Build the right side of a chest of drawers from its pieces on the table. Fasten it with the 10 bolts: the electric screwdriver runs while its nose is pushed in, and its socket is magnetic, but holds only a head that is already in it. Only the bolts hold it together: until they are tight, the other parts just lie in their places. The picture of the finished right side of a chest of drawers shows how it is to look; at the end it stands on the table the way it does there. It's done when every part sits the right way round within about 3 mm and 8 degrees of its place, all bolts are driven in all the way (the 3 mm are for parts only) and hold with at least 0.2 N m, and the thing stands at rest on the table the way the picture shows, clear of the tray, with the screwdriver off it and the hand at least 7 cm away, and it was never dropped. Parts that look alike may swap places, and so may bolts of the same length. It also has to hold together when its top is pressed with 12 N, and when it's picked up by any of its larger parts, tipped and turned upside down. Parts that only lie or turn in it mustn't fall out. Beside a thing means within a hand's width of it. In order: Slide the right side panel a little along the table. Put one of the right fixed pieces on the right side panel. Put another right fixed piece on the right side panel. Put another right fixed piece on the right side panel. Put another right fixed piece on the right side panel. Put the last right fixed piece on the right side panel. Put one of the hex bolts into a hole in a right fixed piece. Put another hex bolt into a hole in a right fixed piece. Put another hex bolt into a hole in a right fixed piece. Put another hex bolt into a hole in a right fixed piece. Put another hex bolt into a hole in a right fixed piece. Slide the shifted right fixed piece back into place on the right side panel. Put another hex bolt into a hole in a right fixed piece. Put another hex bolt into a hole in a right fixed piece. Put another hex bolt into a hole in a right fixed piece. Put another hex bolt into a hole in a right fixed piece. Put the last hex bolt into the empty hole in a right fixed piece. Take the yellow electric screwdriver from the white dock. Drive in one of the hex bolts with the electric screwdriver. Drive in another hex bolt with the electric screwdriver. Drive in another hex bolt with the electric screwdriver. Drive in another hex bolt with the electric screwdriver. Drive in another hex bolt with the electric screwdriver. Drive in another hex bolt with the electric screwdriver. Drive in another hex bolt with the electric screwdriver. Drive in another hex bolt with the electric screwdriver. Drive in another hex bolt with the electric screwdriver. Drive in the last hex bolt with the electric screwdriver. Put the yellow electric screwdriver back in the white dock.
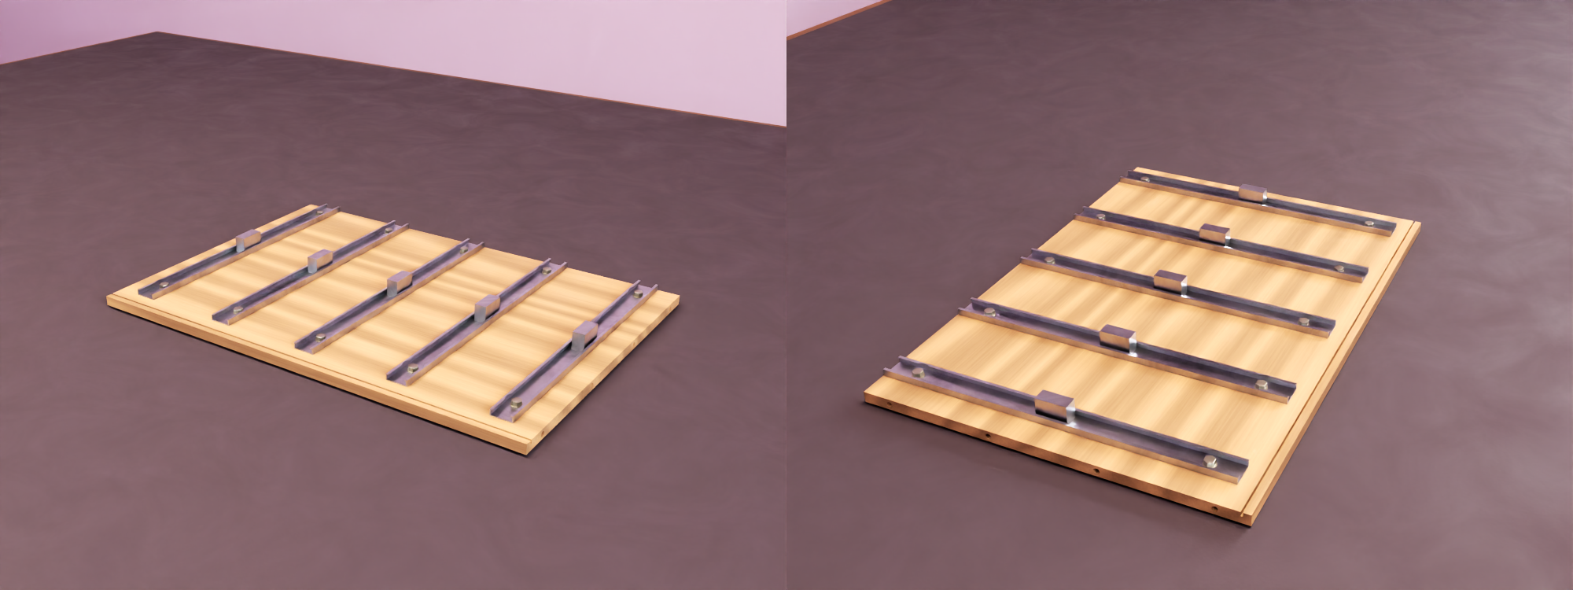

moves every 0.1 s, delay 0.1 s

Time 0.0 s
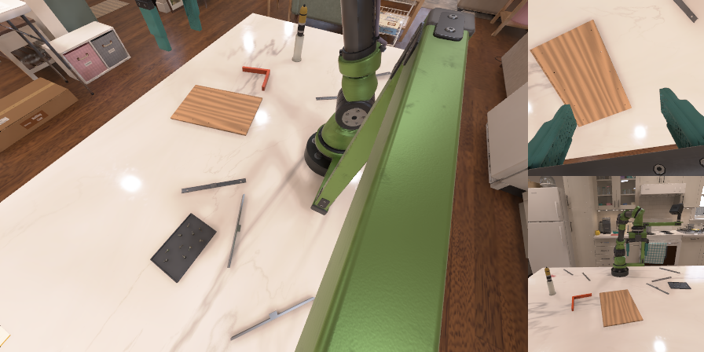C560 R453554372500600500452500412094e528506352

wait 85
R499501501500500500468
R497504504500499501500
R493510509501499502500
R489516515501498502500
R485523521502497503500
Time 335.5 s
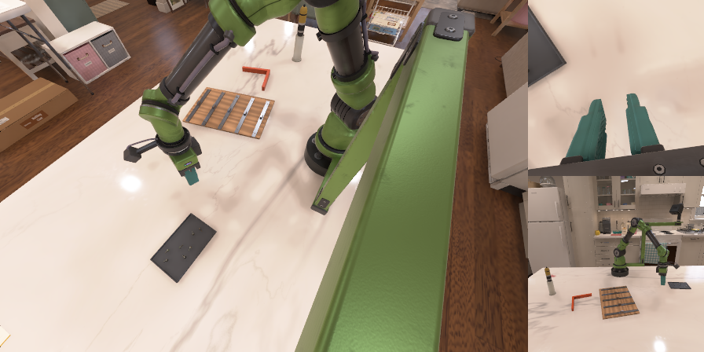C560 R449616310491599492433500574026e516514327

R504505446494483505500
R503506447493486505500
R503507448492488505500e492507493
R501508451492491505500
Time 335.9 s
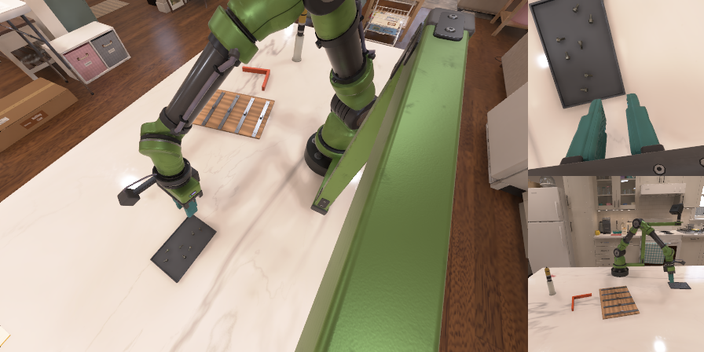C560 R451617289488598483418500558026e515515325

R500510458493494504500
R501513467495496503500e488511496
R501512478496497502500
R500509489
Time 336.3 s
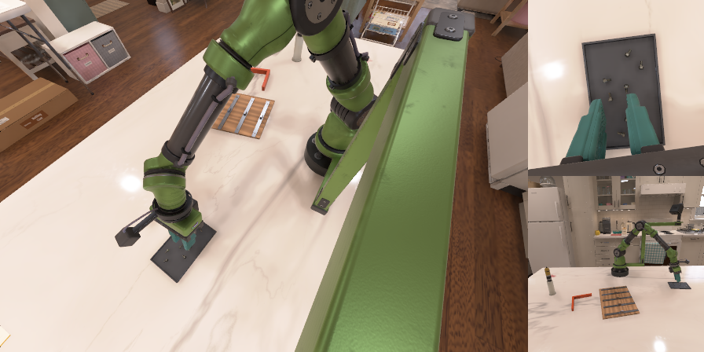C560 R451622271484595472413500548026e510519322

R500506496
R500503499499500501500
hold
hold
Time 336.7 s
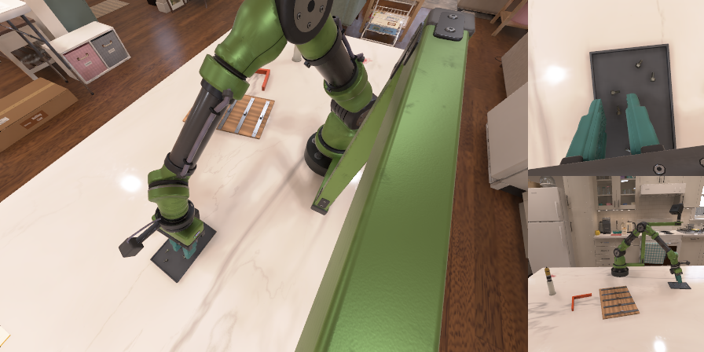C560 R451625268484594470412500547026e508521321

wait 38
R500500500500500500495
R500501500
R499502500
R499503500
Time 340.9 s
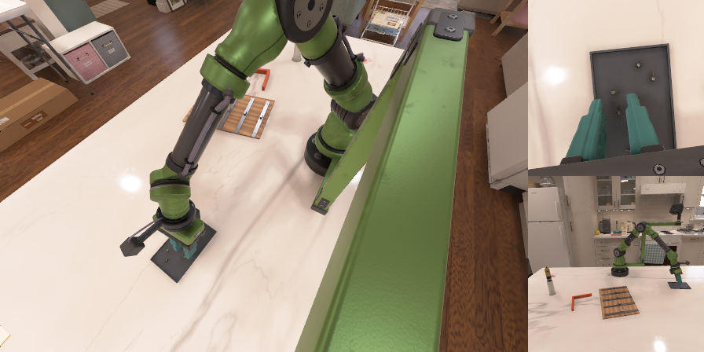C560 R451625268483594469412500547024e508521322

R499503500500499500495
R500503500
R500503500500499500495
R500504500500499500500
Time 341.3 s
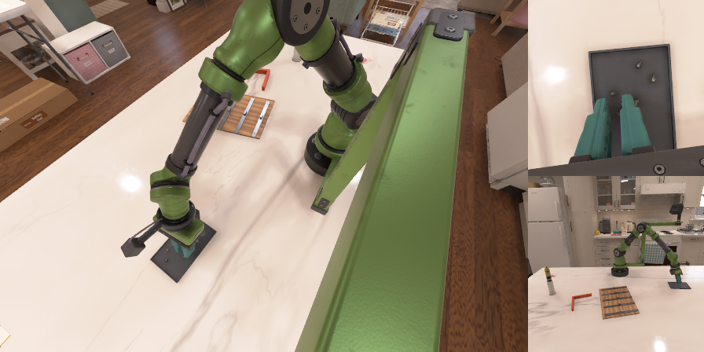C560 R451626268484594469411500546011e507522321

R500504500500499500500
R501505500500499500500
R501506500
R500505501
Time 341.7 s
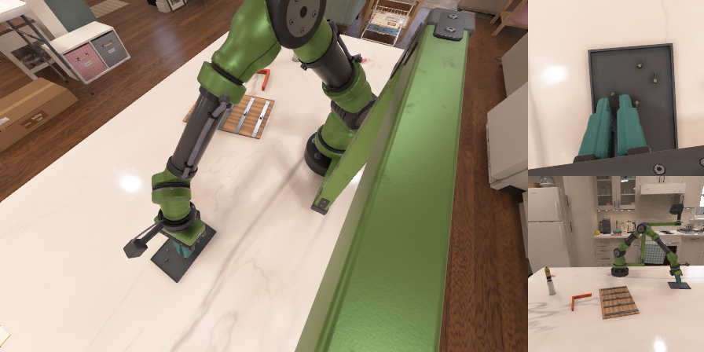C560 R451628268484594469411500545011e506523321

R499503500
hold
hold
R500500500500500500497
